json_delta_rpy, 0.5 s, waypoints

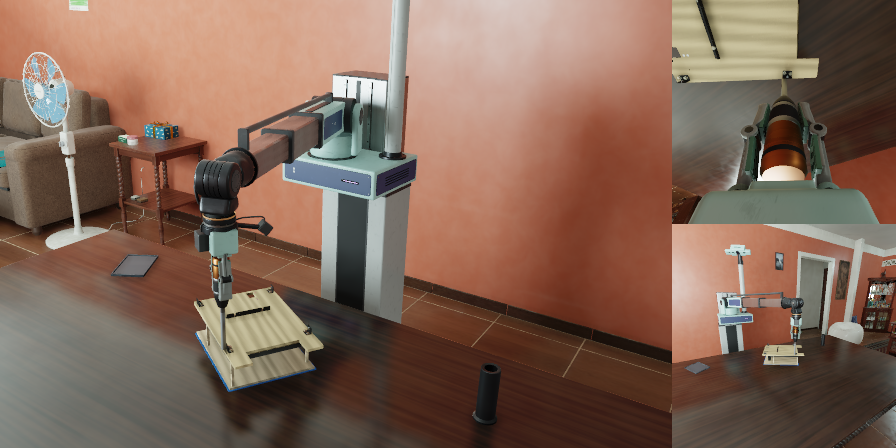R 893 308 225, 0 -1 -100, 49 87 -1, 34. Base. Camera 1729 1131 792, -78 -52 -35, -56 83 3

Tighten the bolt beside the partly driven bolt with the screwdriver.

{"arm": {"position": {"x": -7.8, "y": 4.4, "z": 43.6}, "grip": 0.00}}
